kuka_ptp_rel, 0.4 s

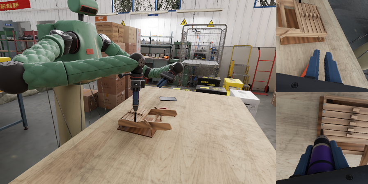R joints 63 62 -66 121 -102 95 -143, 646 -316 950, 1 0 -100, -32 95 0, 34. L joints 49 33 -50 100 111 -88 126, 688 26 956, -47 -67 -57, -87 45 20, 12. Torso joints 688. Camera 947 -1071 1248, -34 89 -29, 93 37 3

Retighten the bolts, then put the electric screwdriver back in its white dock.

R: PTP_REL {A1 -0.46, A2 1.87, A3 0.99, A4 1.30, A5 0.30, A6 -2.09, A7 -0.56}
R: GRIP(23.8)
L: PTP_REL {A1 -0.01, A2 0.02, A3 0.01, A4 0.10, A5 -0.02, A6 0.03, A7 0.06}
